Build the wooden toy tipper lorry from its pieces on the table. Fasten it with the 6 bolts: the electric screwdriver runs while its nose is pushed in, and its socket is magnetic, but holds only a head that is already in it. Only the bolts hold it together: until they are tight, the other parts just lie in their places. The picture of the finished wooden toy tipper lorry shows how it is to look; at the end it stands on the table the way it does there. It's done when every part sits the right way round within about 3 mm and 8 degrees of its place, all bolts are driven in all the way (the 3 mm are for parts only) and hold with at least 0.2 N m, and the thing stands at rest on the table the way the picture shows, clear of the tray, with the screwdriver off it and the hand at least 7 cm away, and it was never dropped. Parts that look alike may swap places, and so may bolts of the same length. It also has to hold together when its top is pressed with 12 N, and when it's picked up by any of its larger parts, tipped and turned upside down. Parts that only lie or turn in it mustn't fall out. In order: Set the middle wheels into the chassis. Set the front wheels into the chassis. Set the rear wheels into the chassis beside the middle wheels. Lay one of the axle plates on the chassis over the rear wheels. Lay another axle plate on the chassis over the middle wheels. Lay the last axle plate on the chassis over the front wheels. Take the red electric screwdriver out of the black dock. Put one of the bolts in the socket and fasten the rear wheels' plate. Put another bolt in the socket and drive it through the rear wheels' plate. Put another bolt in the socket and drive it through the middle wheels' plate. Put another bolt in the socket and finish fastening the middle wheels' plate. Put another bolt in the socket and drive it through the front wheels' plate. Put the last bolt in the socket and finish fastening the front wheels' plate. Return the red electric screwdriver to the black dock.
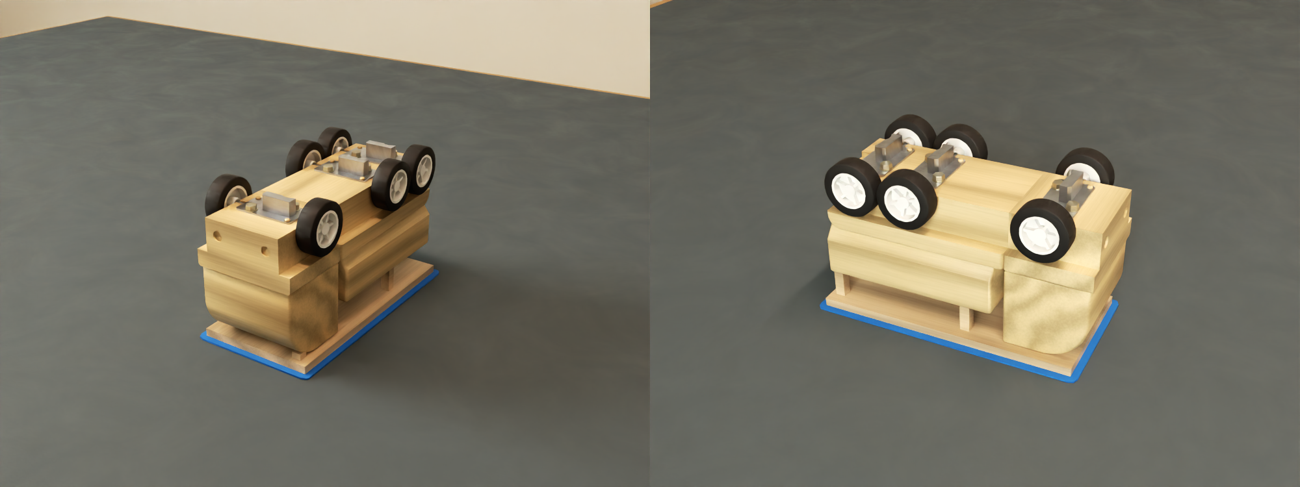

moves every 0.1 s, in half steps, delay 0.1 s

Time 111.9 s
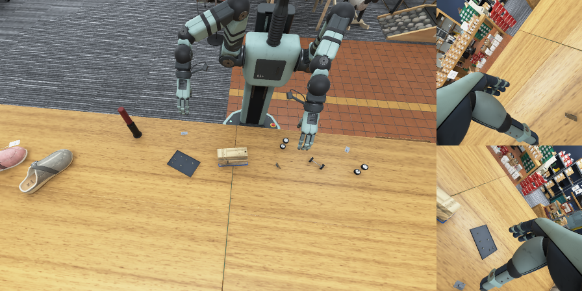C561 R463669399500600500489500401081t513490603i518589604m503589605r489590602e516602461 L576668355500600500511500599081t513510603i518411604m503411605r489410602e609603445

R501498502 L501498502
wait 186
Lm500502500
Li498500500m500517498r500511501
Li496500500m500540486r500539494
Li496500500m501547466r501551474
Li497500500m502532462r502540458
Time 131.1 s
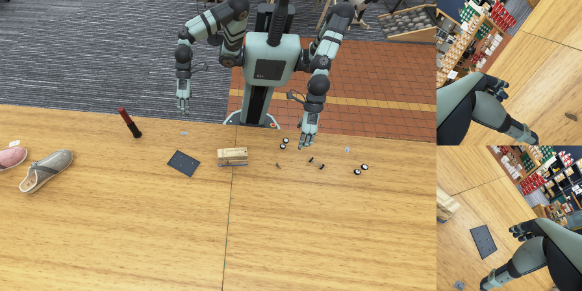C561 R463669399500600500489500401081t513490603i518589604m503589605r489590602e516602461 L576668355500600500511500599072t513510603i515411604m503442597r489438600e609603445

Lm501512473r502518462
hold
hold
Lr500500497
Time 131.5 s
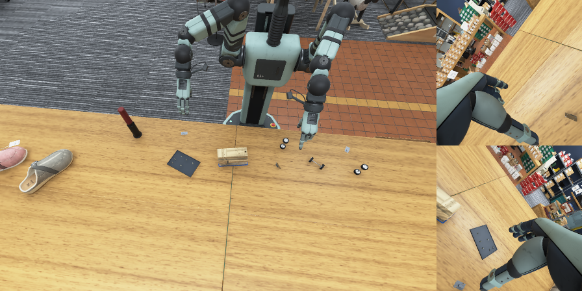C561 R463669399500600500489500401081t513490603i518589604m503589605r489590602e516602461 L576668355500600500511500599061t513511603i513411604m505463563r492467557e609603445

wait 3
L504500502t500499500i500501500
L518508500503494497500t500496501i500504501
L540516498506488495500t500492501i500507501
L557526495511482491500t500490501i500509501
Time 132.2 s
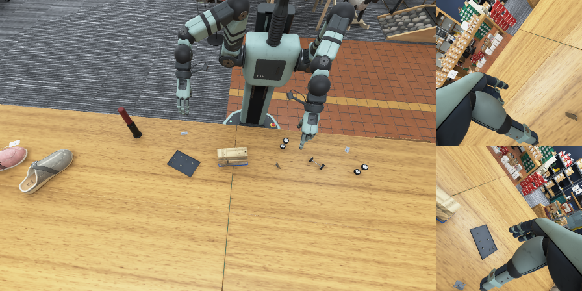C561 R463669399500600500489500401081t513490603i518589604m503589605r489590602e516602461 L578669355501600501509499600059t513509604i513413604m505463563r492467555e609603445

L573534492513476487500t500489500i500510500
L581538491514474486500t500489500i500510500
L583540492513474484500t500495500i500506500
L585540490513472484500t500495500i500506500
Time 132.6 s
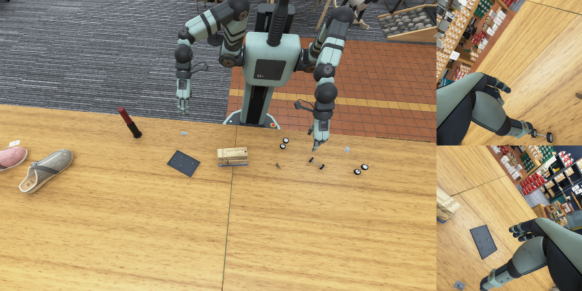C561 R463669399500600500489500401081t513490603i518589604m503589605r489590602e516602461 L592676354508599511493490599039t513496604i513426605m505463563r492467555e608605441

L586540489512472483500t500495500m500500499
L585540490510474481500t501483499i501516499m501500497r500499498
L585540493512474480500t502470494i503529494r500500497
L585538493512474480500t499503500i499497500m500500501r500500501
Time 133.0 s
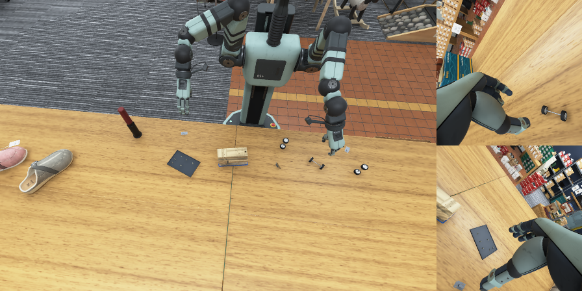C561 R463669399500600500489500401081t513490603i518589604m503589605r489590602e516602461 L611685352517596523471483594026t513487604i513434605m505463562r492466555e605610433

L585538490509476480500t499513501r500500502
L586540492508476478500i498483502
L585538493508476478500
L585538493508476478500
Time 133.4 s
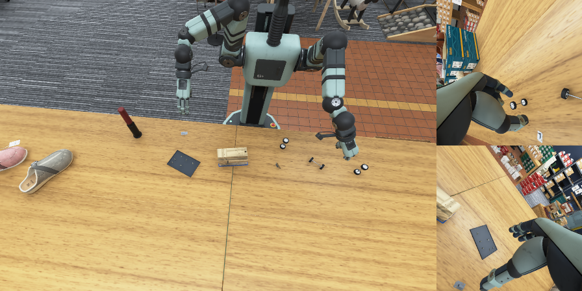C561 R463669399500600500489500401081t513490603i518589604m503589605r489590602e516602461 L630693350526590534451482585027t513488604i513433605m505463563r492466555e603618423

L585540493508476475500
L586542492507476474500
L585542493505478475500
L583540494505480475500
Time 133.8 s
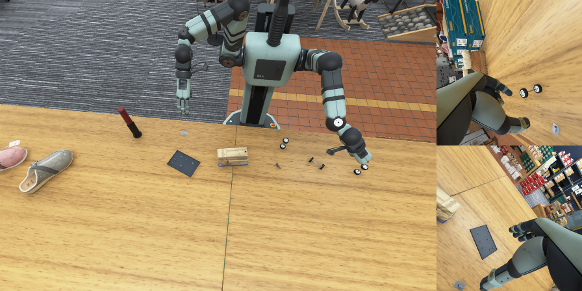C561 R463669399500600500489500401081t513490603i518589604m503589605r489590602e516602461 L648702349534582545433487573031t513490604i513432605m505463563r492466556e602632412

L580538494505480475500
L570536494505484478500
L557536495503488482500
L537536498500492487500
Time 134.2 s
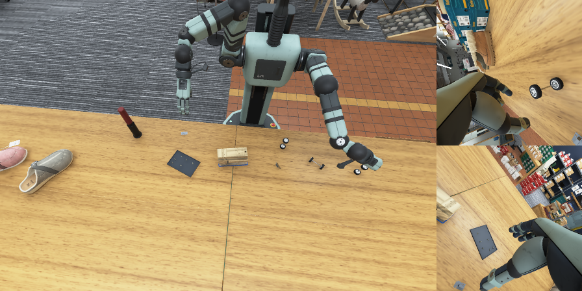C561 R463669399500600500489500401081t513490603i518589604m503589605r489590602e516602461 L666710347540574554422496562031t513490604i513432605m505463563r492466556e605650402

L517534502499496493500
L505520503
hold
hold
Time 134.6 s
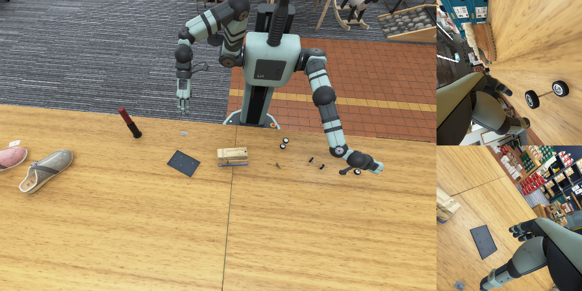C561 R463669399500600500489500401081t513490603i518589604m503589605r489590602e516602461 L671717347542571557419501559031t513490604i513432605m505463563r492466556e607660400

hold
hold
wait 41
L498506501
L496520501
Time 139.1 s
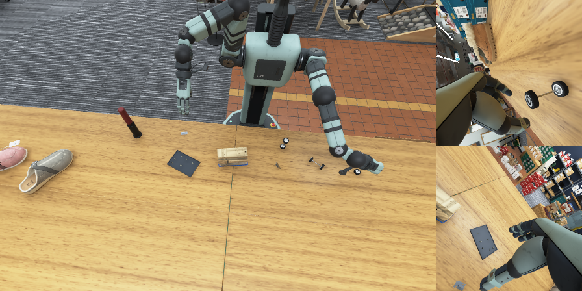C561 R463669399500600500489500401081t513490603i518589604m503589605r489590602e516602461 L671717347542571556420501559031t513490604i513432605m505463563r492466556e607660400

L496530501501500502500
L497530503
L500520503
L500510503
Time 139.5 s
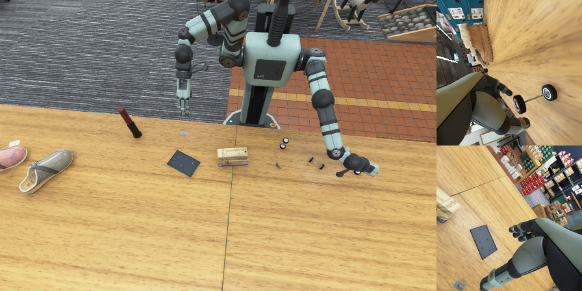C561 R463669399500600500489500401081t513490603i518589604m503589605r489590602e516602461 L670723347542571557420500559031t513490604i513432605m505463563r492466556e608664399

hold
hold
Lt500496500i500503500
Lt500492500i500507500
Lt500490500i500510500
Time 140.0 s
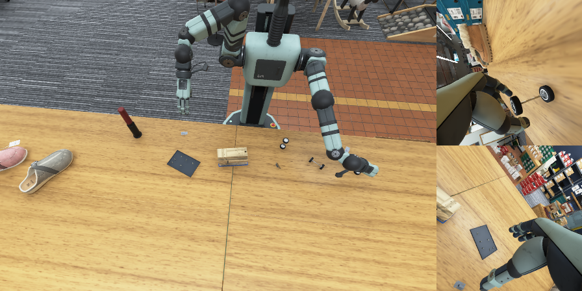C561 R463669399500600500489500401081t513490603i518589604m503589605r489590602e516602461 L670724347542571557420500559028t513488604i513433605m505463563r492466556e608665399

Lt500489500i500511500
Lt500496500i500504500m500500499r500500499
Lt501491498i501509498m500500497r500500498
Lt501485496i502515496r500500497
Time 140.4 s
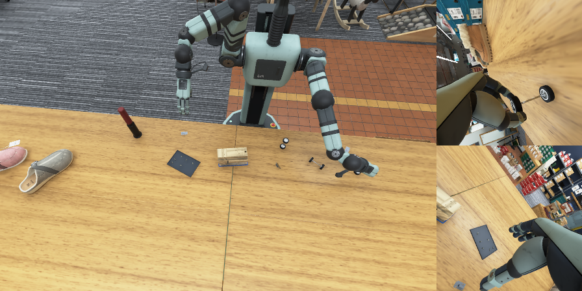C561 R463669399500600500489500401081t513490603i518589604m503589605r489590602e516602461 L670723347542571557420500559016t513481605i513441605m505463562r492466555e608665399

Li502515495m500500497
Lt501483495i502517495m500500497r500500498
Lr500500498
Lm500500497r500500498
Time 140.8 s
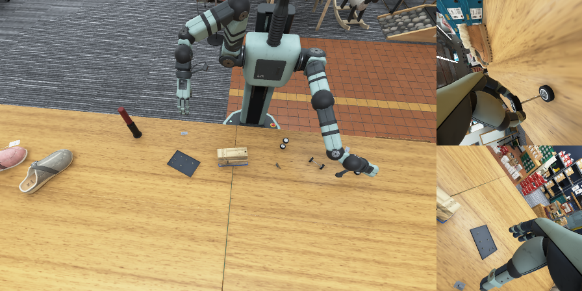C561 R463669399500600500489500401081t513490603i518589604m503589605r489590602e516602461 L670724347542571557420500559014t513479604i512443605m505463558r492466552e608665399

Lr500500498
Lm500500498r500500498
Li503517495m500500498r500500498
Lm500500498r500499498
Lm500500498
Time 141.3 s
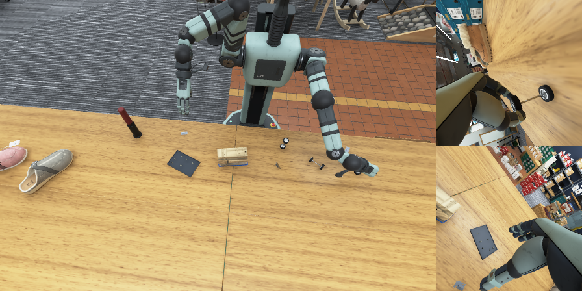C561 R463669399500600500489500401081t513490603i518589604m503589605r489590602e516602461 L670724347542571557420500559014t513479604i513442605m505463555r492466549e608665399

Lm500499498r500499499
Lr500499499
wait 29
L503494503496500501500
L506486508485500510500
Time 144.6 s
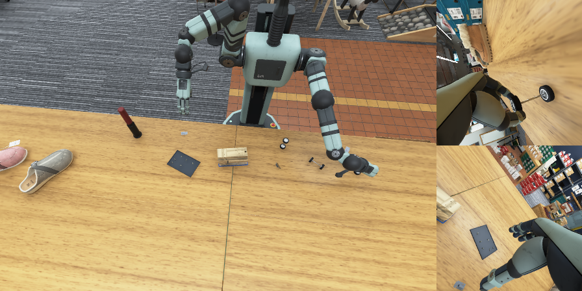C561 R463669399500600500489500401081t513490603i518589604m503589605r489590602e516602461 L670724347542571557420500559014t513479604i513442605m505462552r492464547e608665399

L510482512474500519500
L511486517465500526500
L511494520460500530500
L511500520457500533500
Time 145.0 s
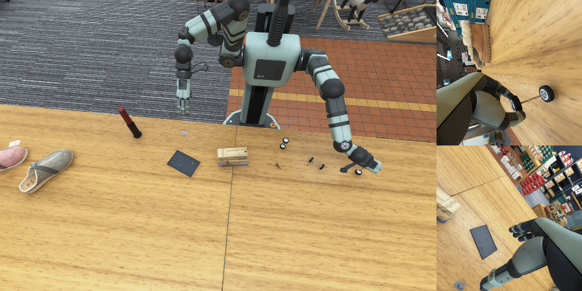C561 R463669399500600500489500401081t513490603i518589604m503589605r489590602e516602461 L672721348533584543419501559014t513479604i513442605m505462552r492464547e614648402

L512504518455500534500
L511506517455500534500
L510508518458500534500
L511512517458500534500
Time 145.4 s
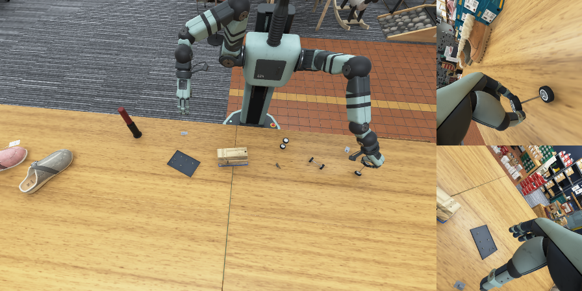C561 R463669399500600500489500401081t513490603i518589604m503589605r489590602e516602461 L673723351511599513419501559014t513479604i513442605m505462552r492464547e632631412

L511516517455500534500t501484496
L510520515455500534500
L509522514457498533500
L509526514457498533500
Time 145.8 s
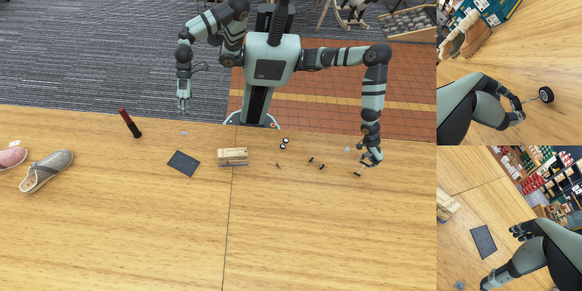C561 R464669399500600500489500401081t513490603i518589604m503589605r489590602e516602461 L674727353485597480419500559014t512479604i513443605m505462552r492464547e653628425

L507528512457500533500
L506530511457500533500
L503528507463500527500
L501526504477500516500
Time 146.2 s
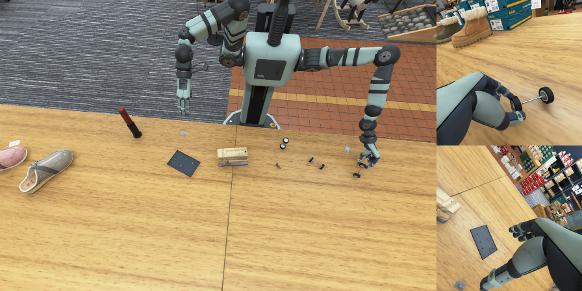C561 R464669399500600500489500401081t513490603i518589604m503589605r489590602e516602461 L675732354464580452419499559014t512479604i513443605m505462552r492464547e672640436

L498520504489500506500t502484495
L497508503
hold
hold
